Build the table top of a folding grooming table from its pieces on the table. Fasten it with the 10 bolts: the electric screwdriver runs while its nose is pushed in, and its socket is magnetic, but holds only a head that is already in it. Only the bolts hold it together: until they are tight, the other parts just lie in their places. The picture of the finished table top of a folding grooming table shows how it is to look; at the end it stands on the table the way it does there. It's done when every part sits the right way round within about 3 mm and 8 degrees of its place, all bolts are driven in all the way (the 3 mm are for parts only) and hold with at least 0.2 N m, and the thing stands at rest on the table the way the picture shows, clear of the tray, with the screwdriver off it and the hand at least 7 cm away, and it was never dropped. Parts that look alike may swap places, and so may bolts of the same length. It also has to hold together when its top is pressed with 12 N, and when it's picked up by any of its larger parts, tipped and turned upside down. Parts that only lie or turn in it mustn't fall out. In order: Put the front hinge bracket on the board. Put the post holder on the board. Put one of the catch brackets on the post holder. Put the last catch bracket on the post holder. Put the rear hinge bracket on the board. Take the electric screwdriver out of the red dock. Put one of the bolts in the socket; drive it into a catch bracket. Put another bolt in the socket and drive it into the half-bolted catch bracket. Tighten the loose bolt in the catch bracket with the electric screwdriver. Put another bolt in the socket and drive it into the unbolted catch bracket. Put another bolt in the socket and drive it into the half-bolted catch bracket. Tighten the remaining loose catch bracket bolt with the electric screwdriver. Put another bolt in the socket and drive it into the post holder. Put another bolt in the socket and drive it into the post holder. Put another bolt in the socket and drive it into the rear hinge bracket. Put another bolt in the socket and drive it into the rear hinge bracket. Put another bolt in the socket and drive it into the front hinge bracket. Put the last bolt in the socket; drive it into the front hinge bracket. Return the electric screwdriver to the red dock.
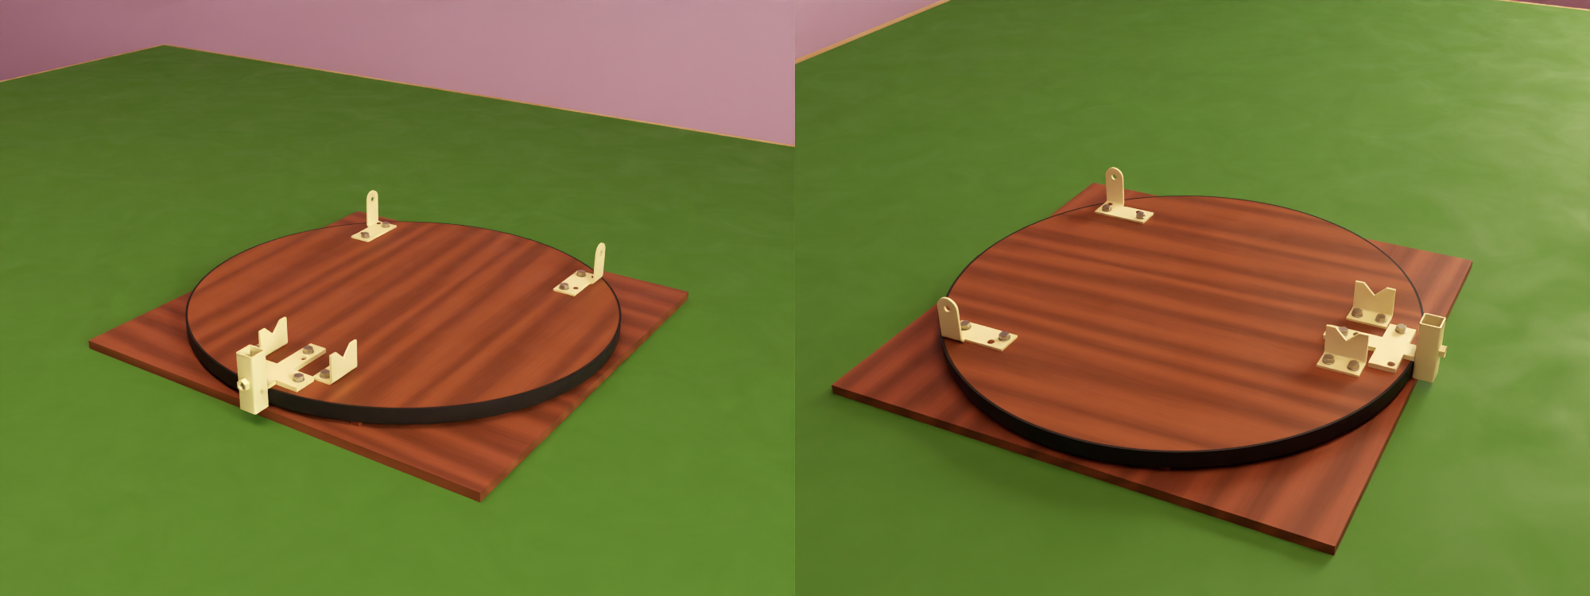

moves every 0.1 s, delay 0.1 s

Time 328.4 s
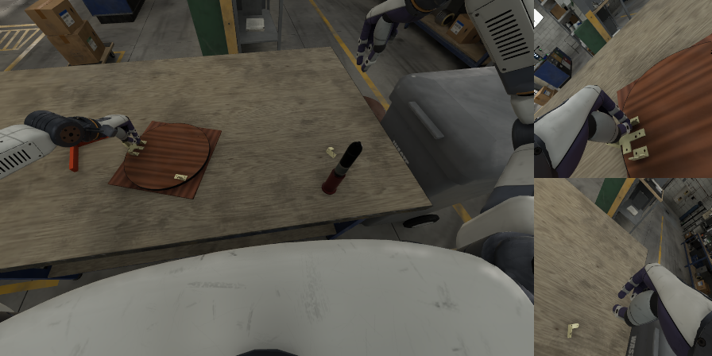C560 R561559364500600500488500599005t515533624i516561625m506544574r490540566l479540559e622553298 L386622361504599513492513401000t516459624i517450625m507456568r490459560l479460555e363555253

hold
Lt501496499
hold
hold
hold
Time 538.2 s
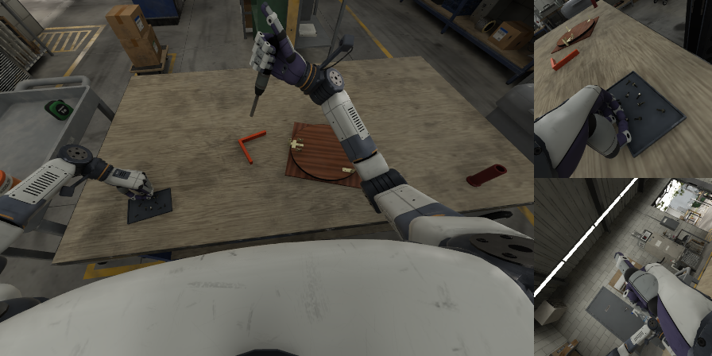C560 R495547354430463439444474579000t566595579i521539572m505534566r489533565l471543572e581608300 L390653316504597478401501487000t518460606i519447608m507456573r490460565l479461559e369582252

L500491500m500500497r500500497
L500492500m500500497l501500498
Lm500500497r500500497l500500498
Lm500500497r499499498l500500498
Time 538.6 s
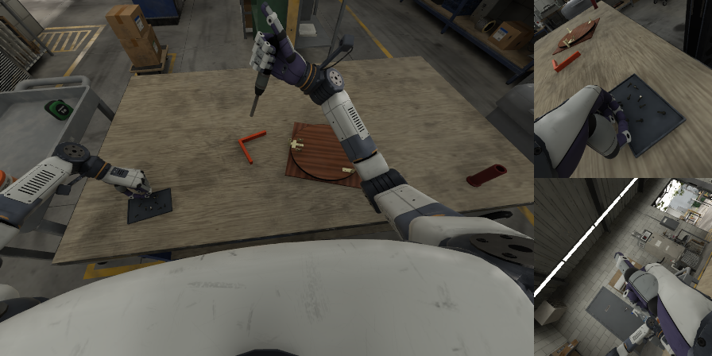C560 R495547354430463439444474579000t566595579i521539572m505534566r489533565l471543572e581608300 L390650316504597478401501487000t518460606i519447608m507456569r491460561l479461556e369581251

Ll500499498
Lr500499499
Lr500499499l500499499
hold
Lt500497499
hold
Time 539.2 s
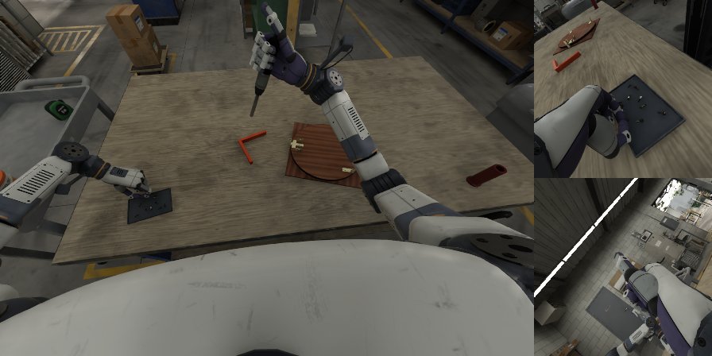C560 R495547354430463439444474579000t566595579i521539572m505534566r489533565l471543572e581608300 L390650316504597478401501487000t518460606i519447608m507456566r490458559l479459553e369581251

hold
hold
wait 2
Li501503498
hold
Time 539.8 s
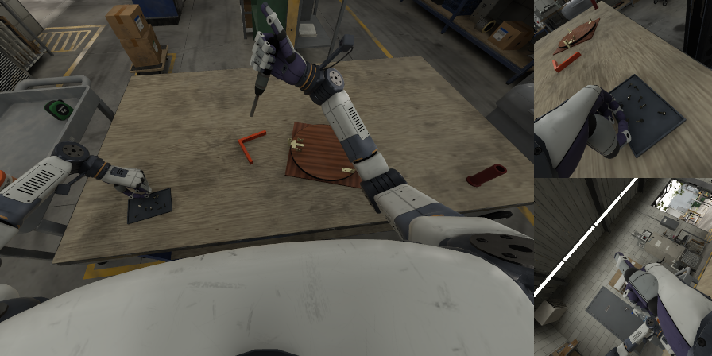C560 R495547354430463439444474579000t566595579i521539572m505534566r489533565l471543572e581608300 L390650316504597478401501487000t518460606i519447608m507456566r490458559l478459553e369581251

hold
hold
hold
hold
